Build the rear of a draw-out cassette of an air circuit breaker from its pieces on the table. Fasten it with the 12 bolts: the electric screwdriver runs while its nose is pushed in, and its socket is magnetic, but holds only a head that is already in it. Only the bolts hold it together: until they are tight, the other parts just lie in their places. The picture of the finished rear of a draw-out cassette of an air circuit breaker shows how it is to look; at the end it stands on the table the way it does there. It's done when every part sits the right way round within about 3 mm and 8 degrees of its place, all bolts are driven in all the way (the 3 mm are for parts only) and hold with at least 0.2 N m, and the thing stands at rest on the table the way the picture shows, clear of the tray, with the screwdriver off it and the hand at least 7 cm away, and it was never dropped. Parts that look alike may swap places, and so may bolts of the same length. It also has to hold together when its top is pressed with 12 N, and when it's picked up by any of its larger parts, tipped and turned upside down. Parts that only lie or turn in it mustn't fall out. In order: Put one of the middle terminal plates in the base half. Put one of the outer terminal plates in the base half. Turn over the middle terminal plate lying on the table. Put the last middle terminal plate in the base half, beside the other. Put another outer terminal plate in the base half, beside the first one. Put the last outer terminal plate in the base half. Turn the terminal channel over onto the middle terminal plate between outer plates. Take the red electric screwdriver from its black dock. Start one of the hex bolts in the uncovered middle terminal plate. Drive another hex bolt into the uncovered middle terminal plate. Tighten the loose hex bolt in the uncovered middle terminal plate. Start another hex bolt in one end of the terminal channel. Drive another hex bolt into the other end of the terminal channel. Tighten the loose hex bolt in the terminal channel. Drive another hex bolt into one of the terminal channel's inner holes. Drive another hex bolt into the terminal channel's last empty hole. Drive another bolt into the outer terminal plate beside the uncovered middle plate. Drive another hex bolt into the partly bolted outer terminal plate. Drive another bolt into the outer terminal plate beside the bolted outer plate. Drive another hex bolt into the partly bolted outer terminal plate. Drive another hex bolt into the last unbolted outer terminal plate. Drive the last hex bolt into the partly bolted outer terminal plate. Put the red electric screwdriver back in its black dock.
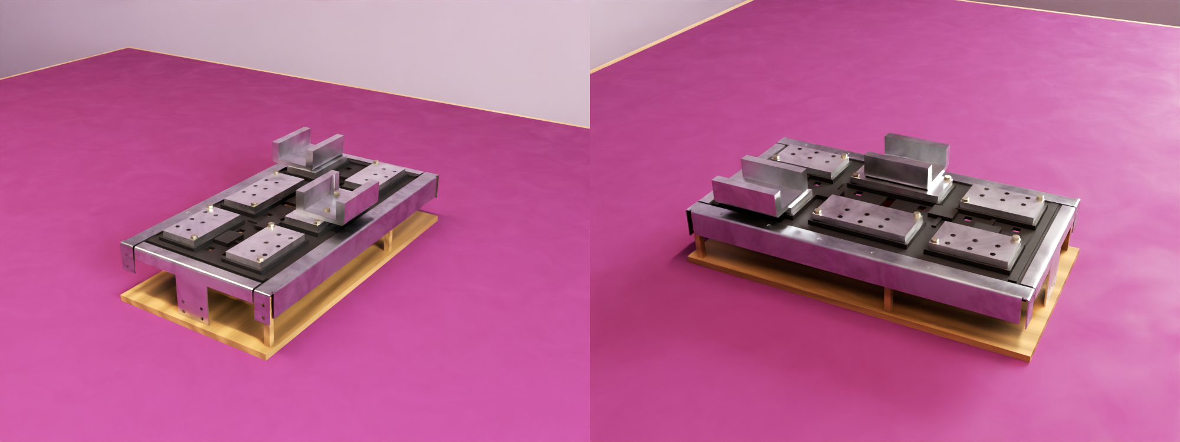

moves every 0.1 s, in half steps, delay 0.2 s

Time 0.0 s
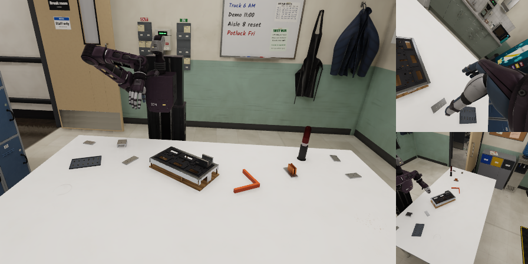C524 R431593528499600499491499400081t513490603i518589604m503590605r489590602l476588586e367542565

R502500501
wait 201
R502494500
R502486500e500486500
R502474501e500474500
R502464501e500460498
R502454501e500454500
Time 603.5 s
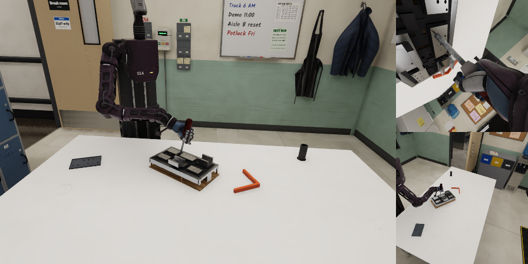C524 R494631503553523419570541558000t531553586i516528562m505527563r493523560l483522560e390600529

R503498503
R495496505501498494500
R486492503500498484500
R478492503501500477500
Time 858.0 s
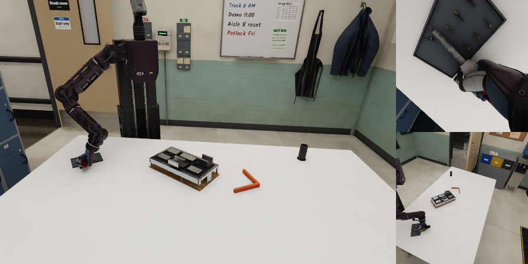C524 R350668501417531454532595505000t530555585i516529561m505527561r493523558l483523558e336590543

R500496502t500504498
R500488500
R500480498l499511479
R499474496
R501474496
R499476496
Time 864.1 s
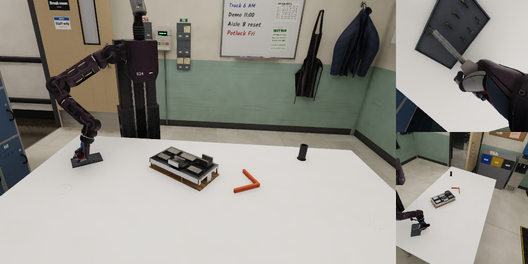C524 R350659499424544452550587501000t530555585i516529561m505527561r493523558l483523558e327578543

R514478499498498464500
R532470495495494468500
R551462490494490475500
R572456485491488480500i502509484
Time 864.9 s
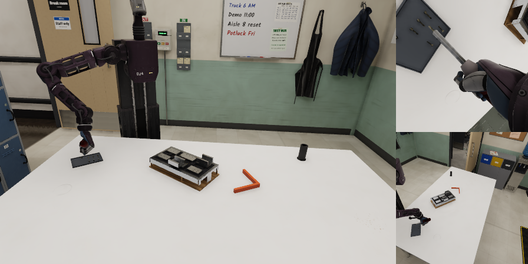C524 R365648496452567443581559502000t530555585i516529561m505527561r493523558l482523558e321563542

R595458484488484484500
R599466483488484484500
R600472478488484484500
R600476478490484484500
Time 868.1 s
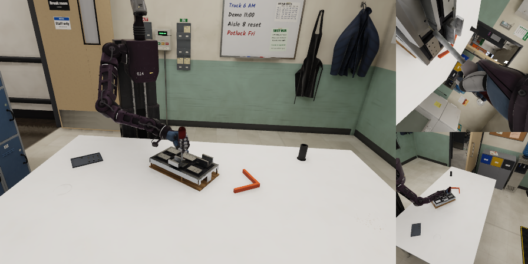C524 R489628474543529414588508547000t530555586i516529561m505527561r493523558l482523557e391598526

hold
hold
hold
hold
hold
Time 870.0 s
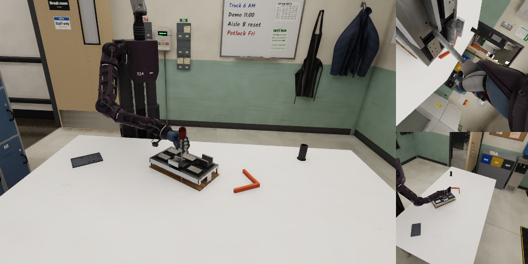C524 R490629474542529414588509547000t531555585i517529561m505527561r493523558l482523557e392598526

hold
R499500504
R501500506
R501502506
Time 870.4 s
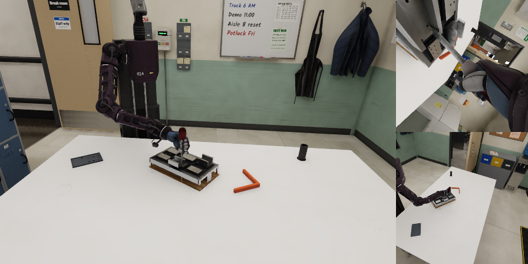C524 R490629475542529414588509547000t531555585i517529561m505527561r493523558l482523557e391599527

hold
R501498504
Rt497503498
hold
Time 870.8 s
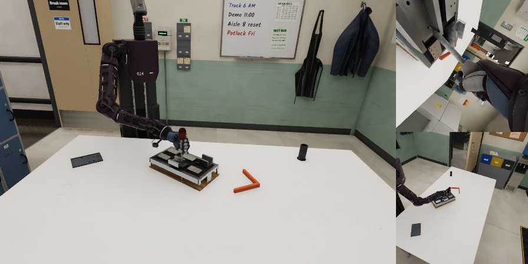C524 R490630475542529414588509547000t531555585i517529561m505527561r493523558l482523557e391599527

hold
hold
hold
hold
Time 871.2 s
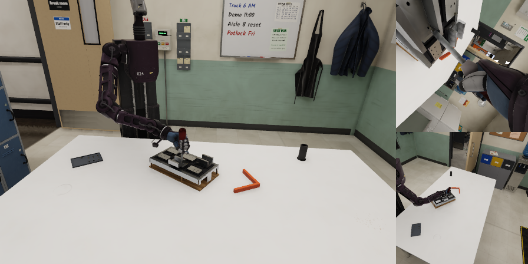C524 R490630475542530414588509547000t531555585i517529561m505527561r493523558l482523557e391599527

Rt498503499
hold
hold
Rl499512479
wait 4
Ri501509484l499511479
Rt498504498
R500498502
hold
R500500500
R500500498
R500498498
hold
R500498500i502509484
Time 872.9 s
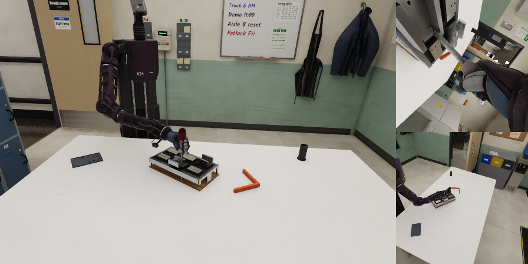C524 R489630475542530414588509547000t531555586i516529561m505527561r493523558l483523557e392599527

hold
R502498500
R502498500l498511479
R502496501498500500500
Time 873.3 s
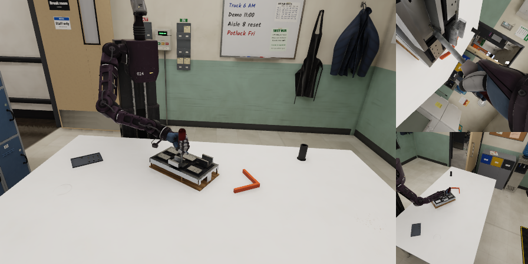C524 R489630474542530414588509547000t531555586i516529561m505527561r493523558l483523557e392598526

R500494510489500498500
R501490520483500498500
R500488527477500497500
R501486529475500498500
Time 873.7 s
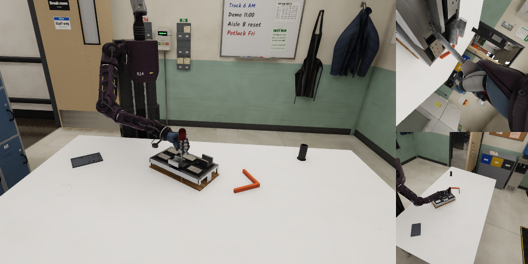C524 R489630474543527414588510546000t531555586i516529561m505527561r493523558l482523557e392599527

R498488527477500497500
R496488526479500497500
R499492521485500497500l499511479
R501496514492500500500
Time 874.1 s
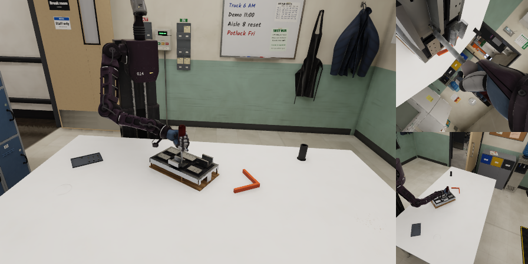C524 R489627479543513411588515545000t531555586i516529561m505527561r493523558l482523557e391606535

hold
R501500504
hold
hold
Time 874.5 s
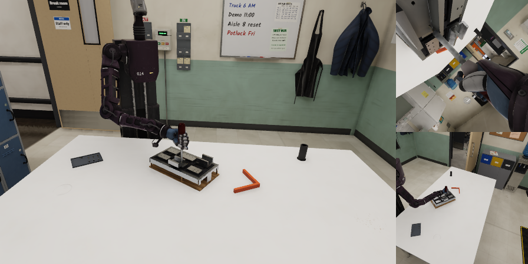C524 R489626481543505410588518544000t531555586i516529561m505527561r493523558l482523557e390608539

hold
hold
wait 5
R502500501
R503500503
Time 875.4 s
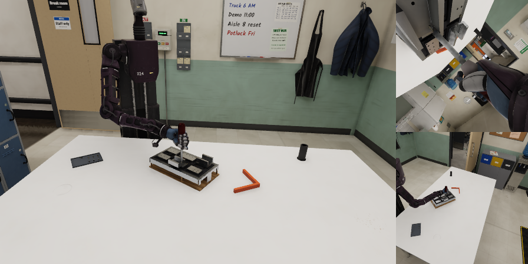C524 R489626481543506410588518544000t531555586i516529561m505527561r493523558l482523557e390608539

hold
R501502506
hold
hold
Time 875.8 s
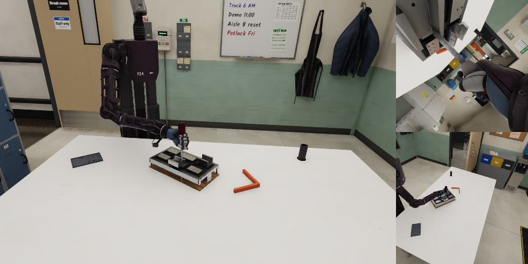C524 R489627482543506410588518544000t531555586i516529561m505527561r493523558l482523557e390609539

R500498502
R500498500
hold
hold
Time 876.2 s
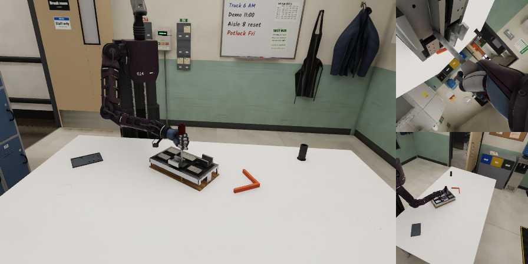C524 R489627482543505410588518544000t531555586i516529561m505527561r493523558l482523557e390609540

R500496502
hold
hold
hold
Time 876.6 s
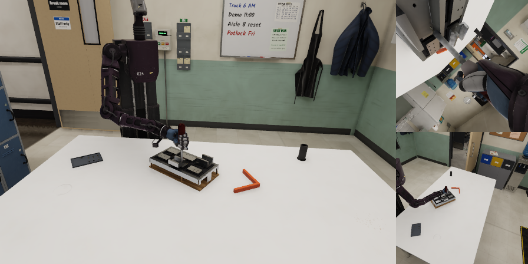C524 R489627482543505410588518543000t531555586i516529561m505527561r493523558l482523557e390609539

Rt497503498
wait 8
Rt498503498
hold
hold
hold
hold
R502500501
hold
R502500501
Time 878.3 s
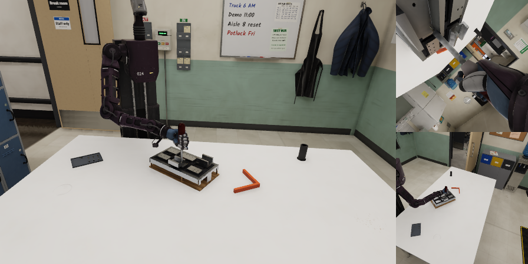C524 R489627482543505410588518543000t530555585i516529561m505527561r493523558l482523557e390609539

R500502502
hold
R501502504
R499500504t499503499
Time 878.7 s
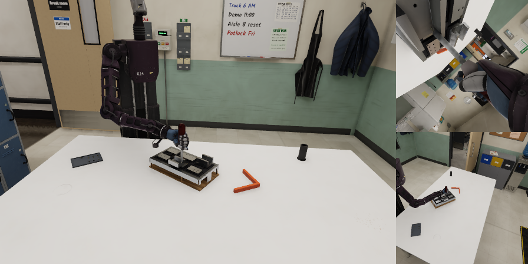C524 R489627481543506410588518544000t530555585i516529561m505527561r493523558l482523557e391609539

hold
hold
R499498502
R500498500
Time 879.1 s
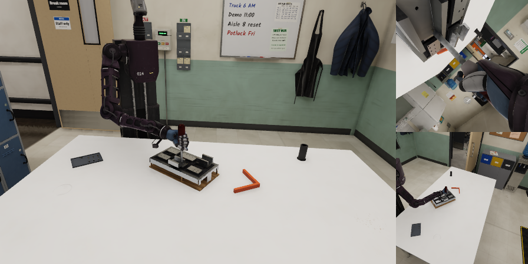C524 R489628482543505410588518543000t531555585i516529561m505527561r493523558l482523557e390609540

R500500500
hold
R502500501
R503500503t498504498
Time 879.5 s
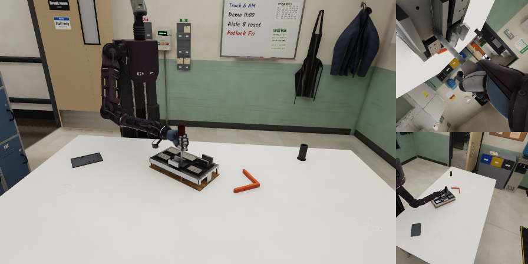C524 R488628481543505410588518543000t531555586i516529561m505527561r493523558l482523557e390609540

hold
R501498504
hold
hold
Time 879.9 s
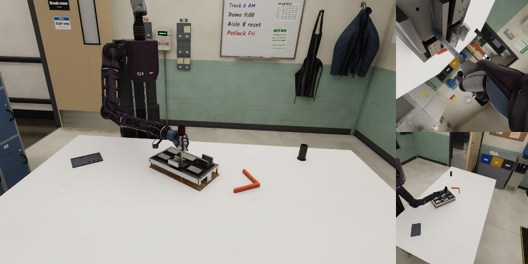C524 R489628482543505410588518543000t531555586i516529561m505527561r493523558l482523557e391609540

hold
Rl500512479
hold
R500500502
R500504502l499511479
R500508502
R500512502
hold
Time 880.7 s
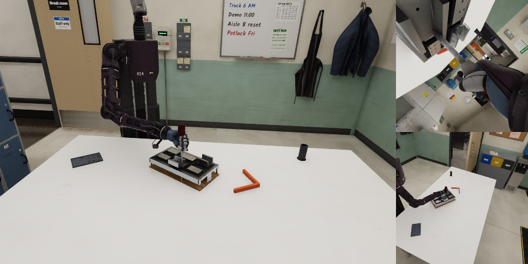C524 R489628482543505410588518544000t531555586i516529561m505527561r493523558l483523557e391609540

R501508504l498511479
Rt497504498
hold
R499508502
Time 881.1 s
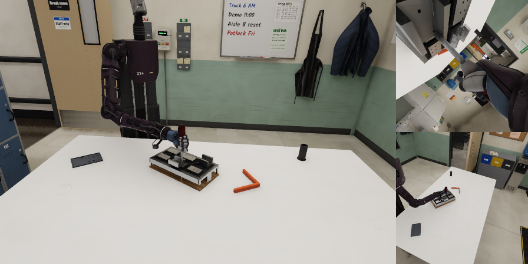C524 R489629482543506410588518544000t531555586i516529561m505527561r493523558l482523557e391609540

hold
hold
R500508502
hold
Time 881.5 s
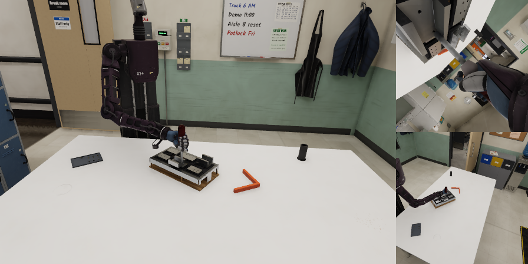C524 R489629482543506410588518544000t530555586i516529561m505527561r493523558l482523557e391609540

hold
hold
hold
hold
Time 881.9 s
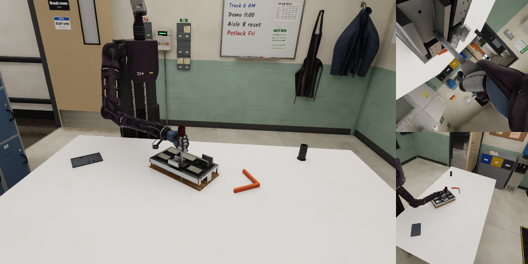C524 R489629482543506410588518544000t530555586i516529561m505527561r493523558l482523557e391609540

hold
hold
R499508502
hold
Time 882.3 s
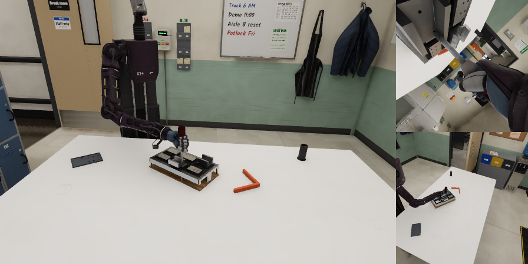C524 R489629482543506410588518544000t530555586i516529561m505527561r493523558l482523557e391609540

Rt498504497
R499508502
hold
hold
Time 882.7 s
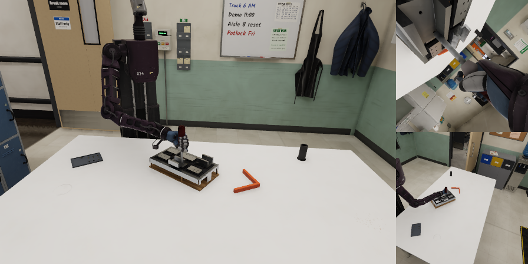C524 R489629482543506410588518544000t530555585i516529561m505527561r493523558l482523557e391609540

R500508502
hold
R499508502
Rr499513489
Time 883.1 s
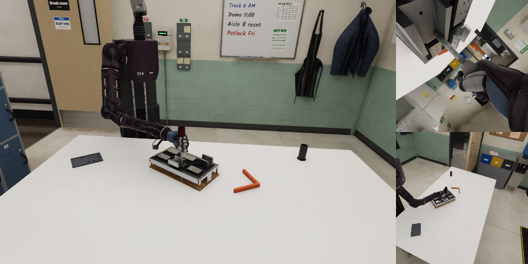C524 R489629482543506410588518544000t530555585i516529561m505527561r493523558l482523557e391609540

Rt498503499
hold
R500508502l499511479
hold
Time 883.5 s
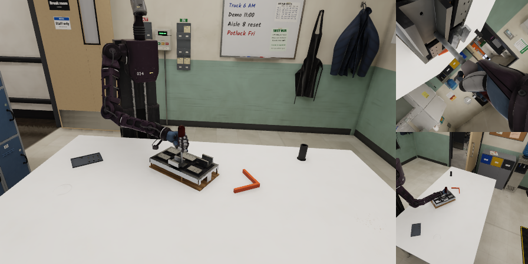C524 R489629482543506410588518544000t530555585i516529561m505527561r493523558l482523557e391609540

R499508502
Rr498513489
hold
hold
